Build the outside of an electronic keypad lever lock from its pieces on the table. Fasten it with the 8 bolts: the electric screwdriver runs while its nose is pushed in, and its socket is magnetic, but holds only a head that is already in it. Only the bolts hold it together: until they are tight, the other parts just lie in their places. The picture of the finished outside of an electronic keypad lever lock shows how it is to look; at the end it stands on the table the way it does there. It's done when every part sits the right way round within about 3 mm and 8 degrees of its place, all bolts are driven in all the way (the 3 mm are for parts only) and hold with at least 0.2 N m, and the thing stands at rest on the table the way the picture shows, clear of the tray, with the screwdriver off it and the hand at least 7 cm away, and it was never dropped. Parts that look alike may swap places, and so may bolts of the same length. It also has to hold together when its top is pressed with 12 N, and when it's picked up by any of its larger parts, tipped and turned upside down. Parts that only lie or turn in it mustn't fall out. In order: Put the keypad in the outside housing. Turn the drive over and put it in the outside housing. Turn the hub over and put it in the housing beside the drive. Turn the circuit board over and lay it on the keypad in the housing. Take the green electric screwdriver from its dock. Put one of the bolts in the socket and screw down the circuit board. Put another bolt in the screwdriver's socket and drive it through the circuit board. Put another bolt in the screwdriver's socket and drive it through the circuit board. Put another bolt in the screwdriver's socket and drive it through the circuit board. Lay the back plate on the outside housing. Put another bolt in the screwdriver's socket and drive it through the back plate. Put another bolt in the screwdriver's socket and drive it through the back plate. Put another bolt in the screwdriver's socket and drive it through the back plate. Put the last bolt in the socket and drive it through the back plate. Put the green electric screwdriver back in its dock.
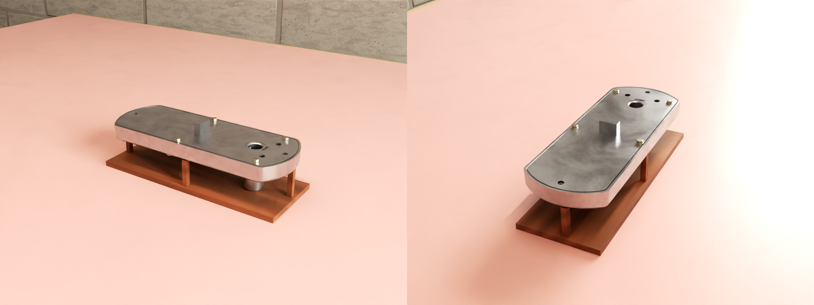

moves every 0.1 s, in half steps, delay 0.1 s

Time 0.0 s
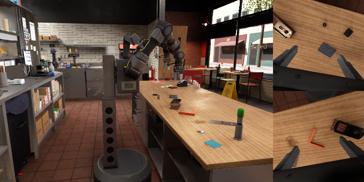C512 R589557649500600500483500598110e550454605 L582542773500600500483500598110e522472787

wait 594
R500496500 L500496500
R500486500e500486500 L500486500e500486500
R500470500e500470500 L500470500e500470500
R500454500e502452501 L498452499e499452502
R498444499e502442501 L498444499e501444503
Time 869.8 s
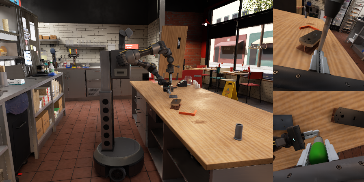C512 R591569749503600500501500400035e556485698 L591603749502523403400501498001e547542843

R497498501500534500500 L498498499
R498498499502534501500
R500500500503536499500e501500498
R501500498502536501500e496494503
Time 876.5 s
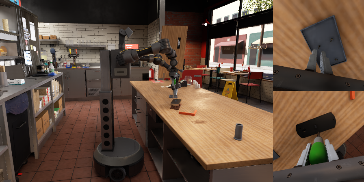C512 R591575701503600498456500410035e559483653 L616620805500600499430500572011e561516813

hold
hold
hold
hold
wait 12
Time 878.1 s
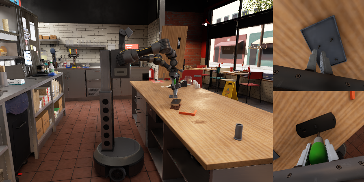C512 R591574701503600498456500410035e559483653 L616620805500600499430500572011e561516813

hold
hold
hold
hold
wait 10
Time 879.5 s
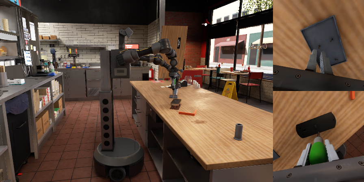C512 R591574701503600498456500410035e559483653 L616620805500600499430500572011e561516813

hold
hold
hold
hold
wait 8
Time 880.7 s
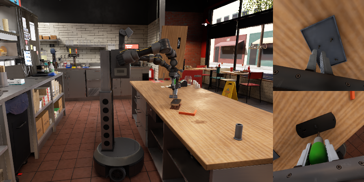C512 R591574701503600498456500410035e559483653 L616620805500600499430500572011e561516813

hold
hold
hold
hold
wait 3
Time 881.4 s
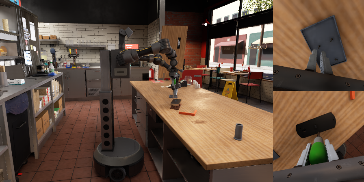C512 R591574701503600498456500410035e559483653 L616620805500600499430500572011e561516813

hold
hold
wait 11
R496502498
R494510499
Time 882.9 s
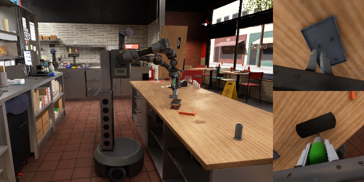C512 R591575701503600498456500410035e559483653 L616620805500600499430500572011e561516813

R494518499
R496520500
R497518501
R497514501
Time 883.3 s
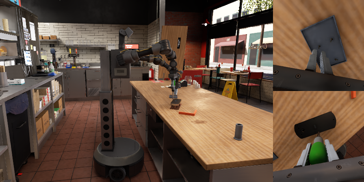C512 R590578701503600498456500410035e559485653 L616620805500600499430500572011e561516813

R499508502
R499504502
hold
R500500500
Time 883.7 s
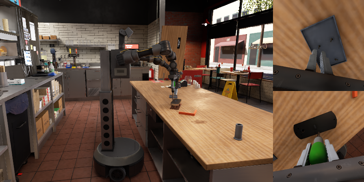C512 R590580701503600498456500410035e560487653 L616620805500600499430500572011e561516813

R498500499
R496500500
R496500498
R499500497
